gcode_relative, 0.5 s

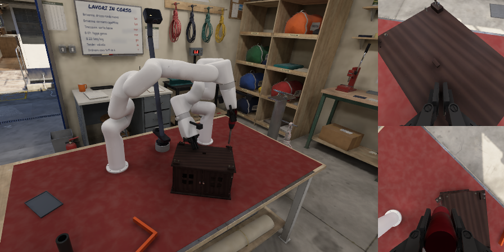R 431 192 375, 22 22 -95, 70 -72 0, 36. L 347 19 204, 58 10 -81, 17 -99 0, 7. Camera 1110 -556 762, -74 52 -42, 55 83 5

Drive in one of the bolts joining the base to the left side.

T1 G91 G1 X0.0 Y0.0 Z0.0 A0.0 B0.0 C0.0 S26.7
T2 G91 G1 X0.0 Y0.0 Z0.0 A0.0 B0.0 C0.0 S8.5
